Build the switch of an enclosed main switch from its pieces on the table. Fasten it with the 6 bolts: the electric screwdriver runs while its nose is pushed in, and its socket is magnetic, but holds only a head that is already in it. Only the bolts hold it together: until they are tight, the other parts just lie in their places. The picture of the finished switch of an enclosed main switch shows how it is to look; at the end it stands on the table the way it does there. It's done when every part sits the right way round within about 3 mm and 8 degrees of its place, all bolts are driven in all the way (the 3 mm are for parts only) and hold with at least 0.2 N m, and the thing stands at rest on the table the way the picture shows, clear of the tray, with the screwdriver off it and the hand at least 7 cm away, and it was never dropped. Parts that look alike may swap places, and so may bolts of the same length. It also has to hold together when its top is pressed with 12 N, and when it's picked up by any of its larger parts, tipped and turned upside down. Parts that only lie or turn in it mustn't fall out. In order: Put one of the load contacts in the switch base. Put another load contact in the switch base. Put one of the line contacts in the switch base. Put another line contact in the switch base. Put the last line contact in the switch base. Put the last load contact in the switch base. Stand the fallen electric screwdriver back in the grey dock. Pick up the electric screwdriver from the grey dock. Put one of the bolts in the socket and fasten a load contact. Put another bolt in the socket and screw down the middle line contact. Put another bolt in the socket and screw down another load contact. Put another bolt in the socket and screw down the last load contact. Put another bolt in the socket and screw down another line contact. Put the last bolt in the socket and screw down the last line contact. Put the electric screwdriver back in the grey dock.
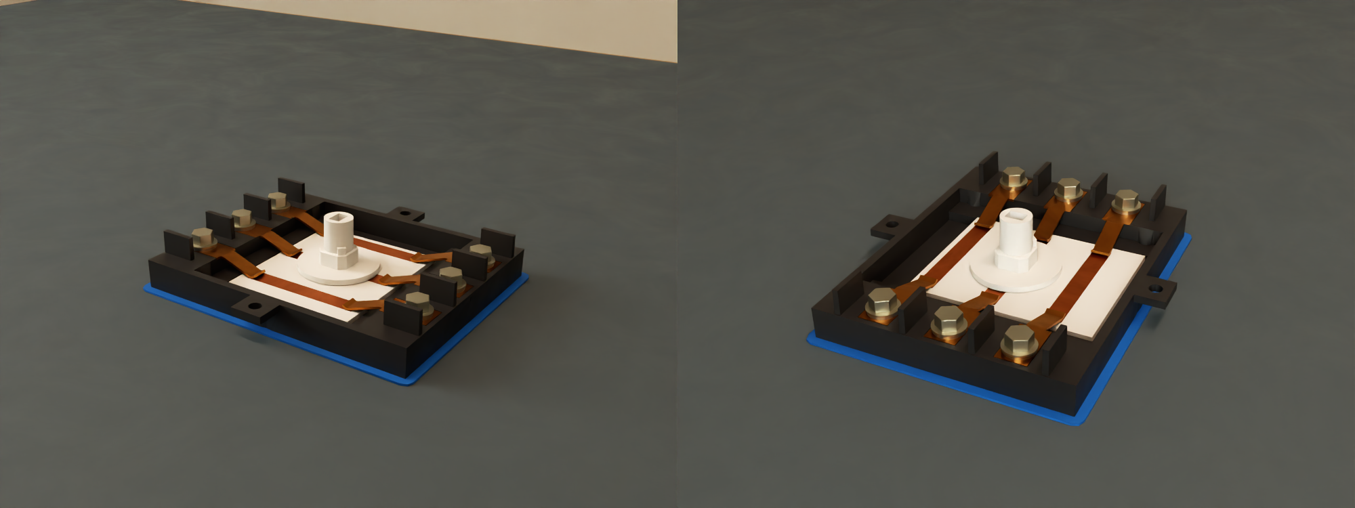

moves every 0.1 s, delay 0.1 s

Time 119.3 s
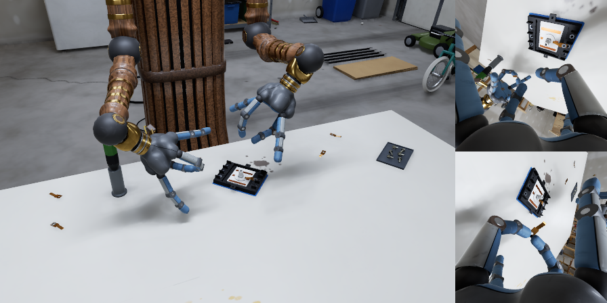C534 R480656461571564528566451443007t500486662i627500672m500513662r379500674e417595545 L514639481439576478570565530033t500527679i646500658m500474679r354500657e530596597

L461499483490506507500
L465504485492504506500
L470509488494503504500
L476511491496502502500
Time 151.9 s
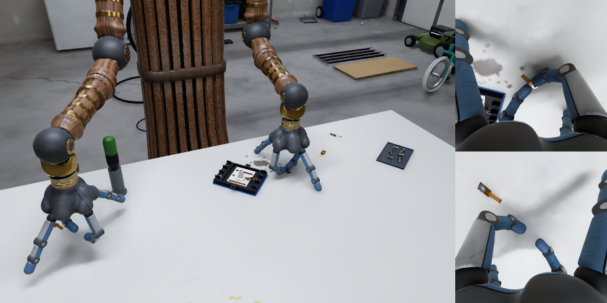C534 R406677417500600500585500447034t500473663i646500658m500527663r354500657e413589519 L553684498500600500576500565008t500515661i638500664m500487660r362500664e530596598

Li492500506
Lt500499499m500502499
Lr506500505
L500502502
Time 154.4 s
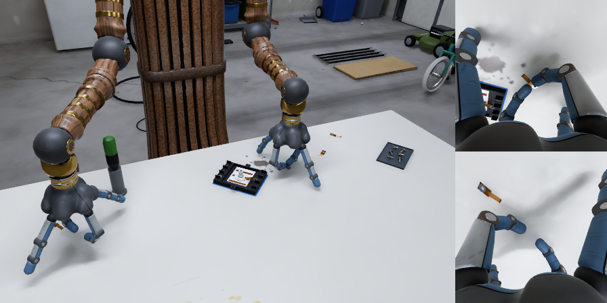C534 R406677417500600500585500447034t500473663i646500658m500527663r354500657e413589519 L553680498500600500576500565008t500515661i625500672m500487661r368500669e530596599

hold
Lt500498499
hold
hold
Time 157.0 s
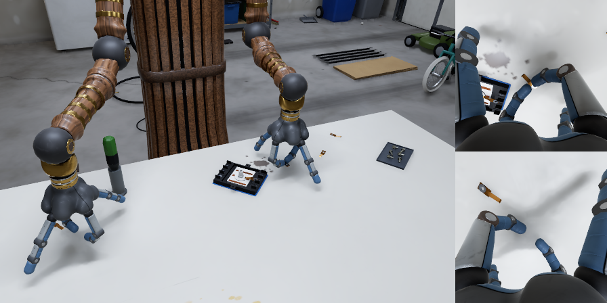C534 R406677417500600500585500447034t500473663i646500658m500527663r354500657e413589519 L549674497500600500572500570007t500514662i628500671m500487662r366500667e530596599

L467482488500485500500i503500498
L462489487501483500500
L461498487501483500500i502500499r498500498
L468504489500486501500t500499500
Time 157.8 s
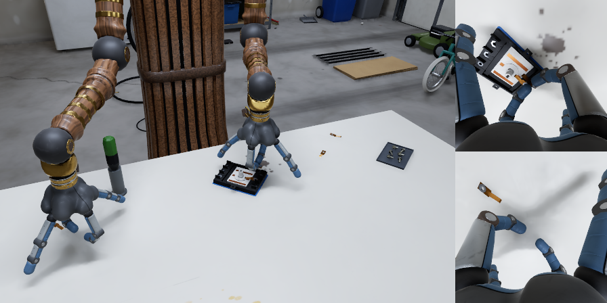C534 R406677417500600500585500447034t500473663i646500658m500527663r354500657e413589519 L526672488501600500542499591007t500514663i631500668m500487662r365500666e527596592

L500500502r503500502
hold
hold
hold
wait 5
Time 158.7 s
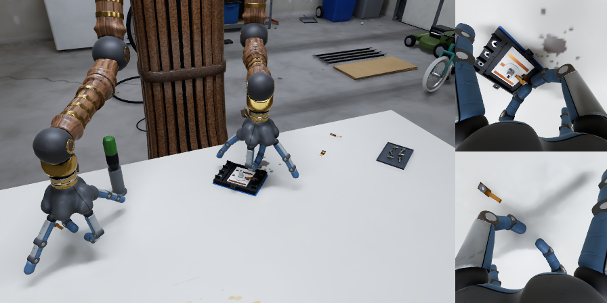C534 R406677417500600500585500447034t500473663i646500658m500527663r354500657e413589519 L526672488501600500542500591007t500514663i632500668m500487662r368500668e527596592

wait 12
Lm500502498
hold
hold
Lm500502499
Lt500498499
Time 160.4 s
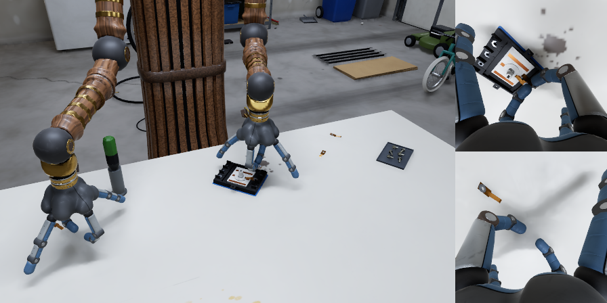C534 R406677417500600500585500447034t500473663i646500658m500527663r354500657e413589519 L526672488501600500542500591007t500514663i632500668m500488661r368500668e527596592

hold
hold
hold
hold
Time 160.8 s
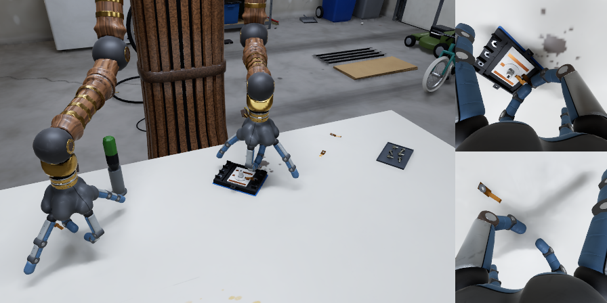C534 R406677417500600500585500447034t500473663i646500658m500527663r354500657e413589519 L526672488501600500542500591007t500514663i632500668m500487662r368500668e527596592

hold
L500501501
L500503501
L501506501
L501509501
L501510501
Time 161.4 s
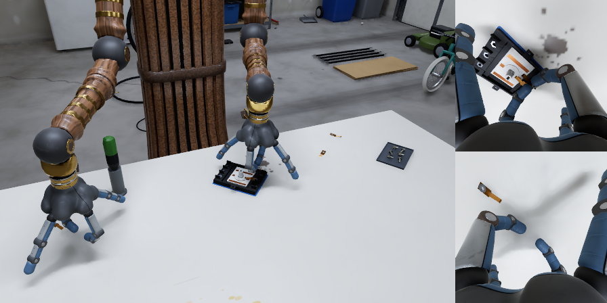C534 R406677417500600500585500447034t500473663i646500658m500527663r354500657e413589519 L526674488501600500542499591007t500514663i632500668m500487662r368500668e527596592

L501509501
L501508501
L501506501
L500504502
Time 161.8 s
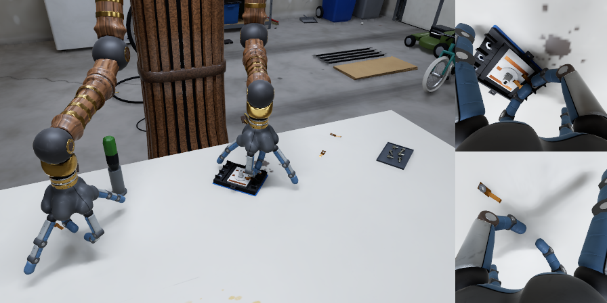C534 R406677417500600500585500447034t500473663i646500658m500527663r354500657e413589519 L526679488501600500542499591007t500514663i632500668m500487662r368500668e527596591

L500503501
L500503501
Lm500502499
L501501501
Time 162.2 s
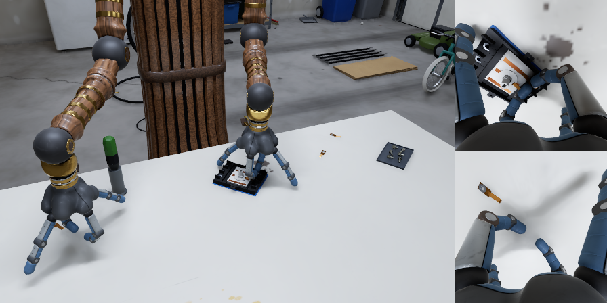C534 R406677417500600500585500447034t500473663i646500658m500527663r354500657e413589519 L526680488501600500542499591004t500513662i632500668m500489661r368500668e527596591

hold
Li502500499m500500501r499500499
Li506500496m500499501r494500496
Lt500501501i511500492m500497502r488500491
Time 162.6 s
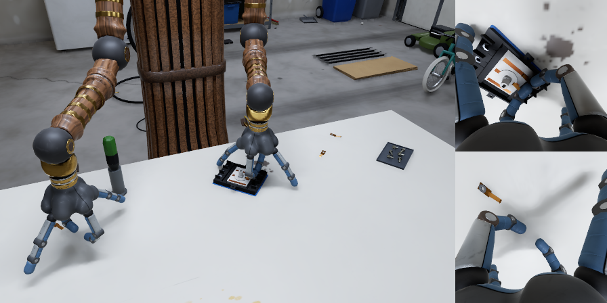C534 R406677417500600500585500447034t500473663i646500658m500527663r354500657e413589519 L526680488501600500542500591003t500513662i634500667m500490660r367500667e527596591

Lt500502501i512500491m500496502r487500490
Lt500503501m500494503
Lt500504501m500494503
Lt500506502m500495502
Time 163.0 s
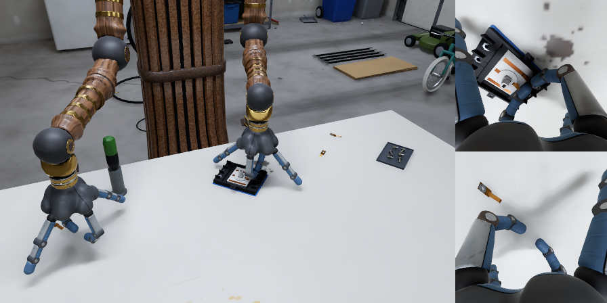C534 R406677417500600500585500447034t500473663i646500658m500527663r354500657e413589519 L526680488501600500542500591008t500514662i646500658m500486662r354500658e527596591

Lm501495502
L501500501t500505502m501494502
L501499501t500505502
L501496501m500495502
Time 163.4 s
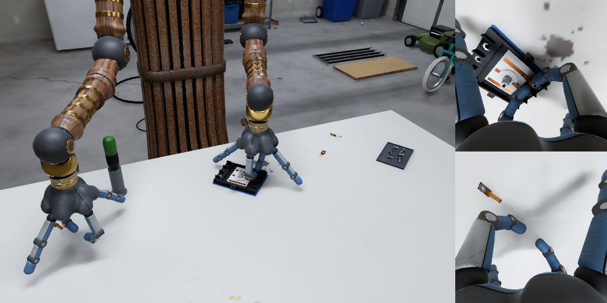C534 R406677417500600500585500447034t500473663i646500658m500527663r354500657e413589519 L526680488501600500542500591017t500519663i646500658m500482663r354500658e527596591

L500493501
L499486501t500503500m500495500
L499478501t500502499m500498499
L500475501t500503499m500497499
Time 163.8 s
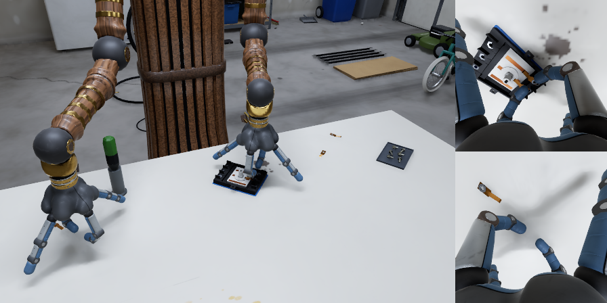C534 R406677416500600500585500447034t500473663i646500658m500527663r354500657e413589519 L526674488501600500542500591026t500523664i646500658m500477663r354500658e527596592

L501476501t500504499m500496499
L501482501m500496500
L501492501
L501498500
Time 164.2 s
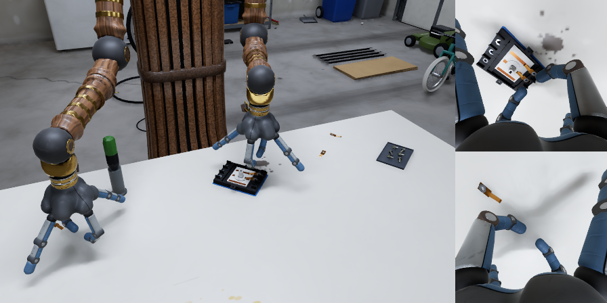C534 R406677417500600500585500447034t500473663i646500658m500527663r354500657e413589519 L526667488501600500542500591033t500527663i646500658m500474663r354500658e527596592

hold
hold
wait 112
Rt500501500
R499498502500503500500 L504499503
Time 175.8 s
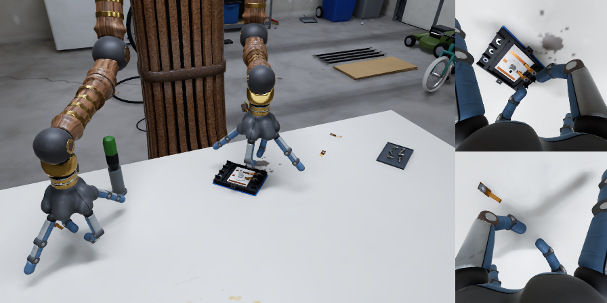C534 R406677417500600500585500447034t500473663i646500658m500527663r354500657e413589519 L526667488501600500542499591034t500527663i646500658m500473663r354500658e527596592

R496497504500508500500 L510498505
R491495506499515500500t500501499m500498499 L519496509
R486494509499523500500t500503498i497500503m500495497r504500503 L528495513
R483493512500531500500t500506496i492500506m500490494r507500506 L536493516
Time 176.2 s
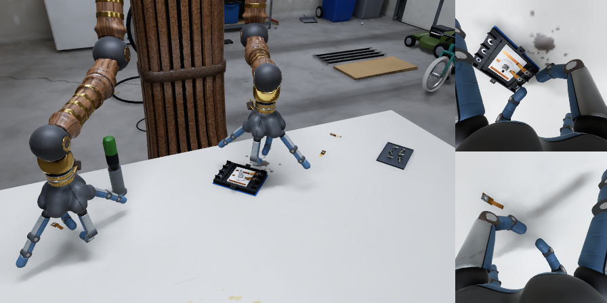C534 R402676419500600500570500429031t500475662i645500658m500525662r355500658e413590522 L534665491501600500542500591034t500527663i646500658m500473663r354500658e528596595

R480492514501537500500t500510494m500485491r508500506 L543491519
R478491514500539501500t500510494i492500506m500485491r508500506 L546491520
R477491514500540501500t500511493i492500506m500485490r508500506 L546492521
R477491516501540500500t500506498i492500505m500492497r508500505 L546492520
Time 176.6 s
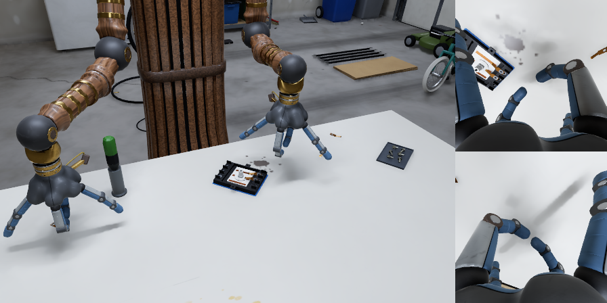C534 R392672425500600500517500401003t500486655i636500665m500509652r364500665e412592527 L554662500500600500542500591034t500527663i646500658m500473663r354500658e530596601

R477491515500539500500t500504500i492500505m500496500r508500505 L546492520
R480493513500534500500t500499504i492500505m500503506r508500505 L546493521
R484494512500528500500t500500503i492500505r508500505 L546492522500499500500
R488495509500520500500t500493507i514500490m500512510r483500488 L547492522
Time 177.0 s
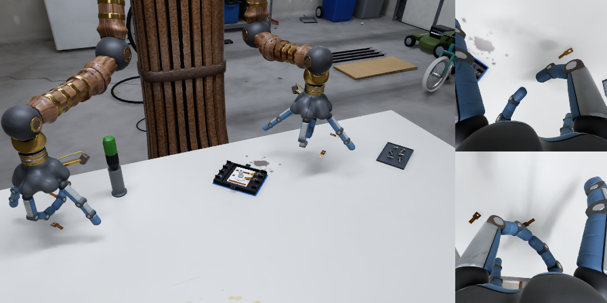C534 R383669430500600500464500407000t500488657i626500672m500508655r374500671e412593530 L574658509500600500542500591034t500527663i646500658m500473663r354500658e531596603

R493497505501512501500i516500489 L548492521
R497498503501506501500i516500489 L548492519
R499499501500501500500i510500492 L546491518
L541491517
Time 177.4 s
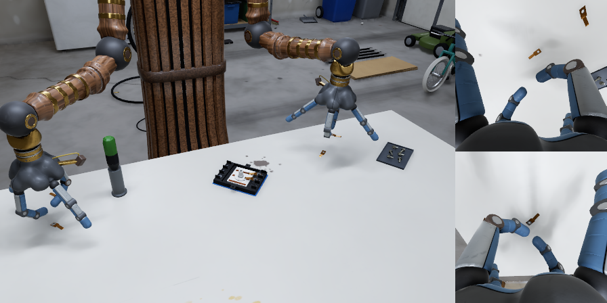C534 R381669431500600501453501412016t500482663i642500661m500518663r355500658e411593531 L595654517499600500542501591034t500527663i646500658m500473663r354500658e533596599

R500499501 L533492515
L523494510
L514496507
L507498504
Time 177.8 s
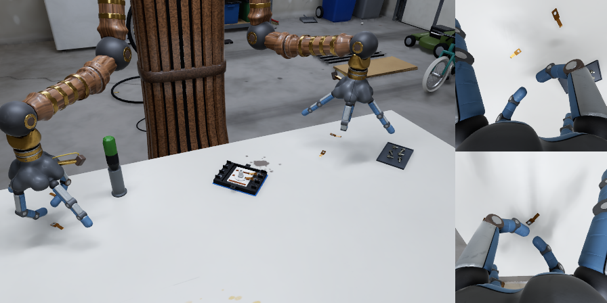C534 R381669431500600501454501411017t500482663i646500658m500518663r355500658e411593531 L607652522499600500541500591034t500527663i646500658m500473663r354500658e535596595

hold
hold
hold
hold
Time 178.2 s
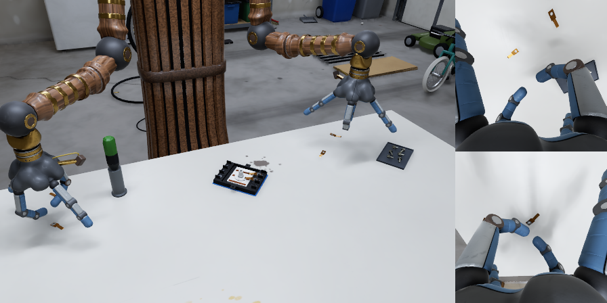C534 R381669431500600501454501411017t500482663i646500658m500518663r355500658e411593531 L607652522500600500541500591034t500527663i646500658m500473663r354500658e535596595

hold
hold
hold
hold
hold
hold
hold
L500499501
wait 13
R500501501
R501508500
R502517499
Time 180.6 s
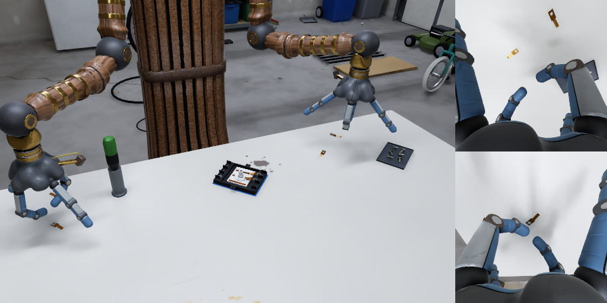C534 R381669431500600501454501411017t500482663i646500658m500518663r355500658e411593530 L607652522500600500541500591034t500527663i646500658m500473663r354500658e535596595

R503524499
R503527500
R502523500
R500516501
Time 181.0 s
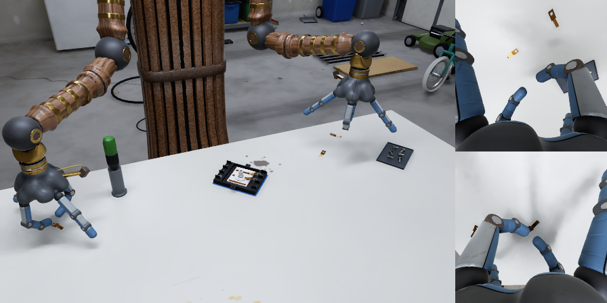C534 R382681431500600501454501411017t500482663i646500658m500518663r355500658e411592528 L607652522500600500541500591034t500527663i646500658m500473663r354500658e535596595

R500509502
R500504501
hold
hold
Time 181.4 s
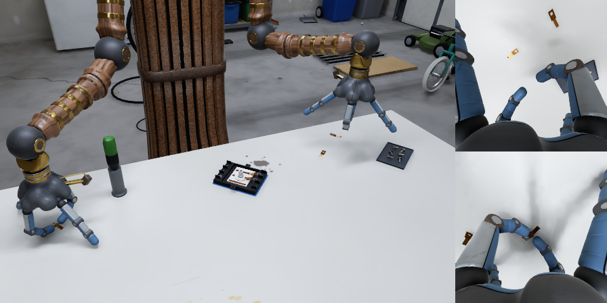C534 R382684431500600501454501411016t500482663i646500658m500518663r355500658e411592528 L607652522500600500541500591034t500527663i646500658m500473663r354500658e535596595

hold
hold
hold
Rm499500501
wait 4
R500500502m500501501
R500498502
R500497502
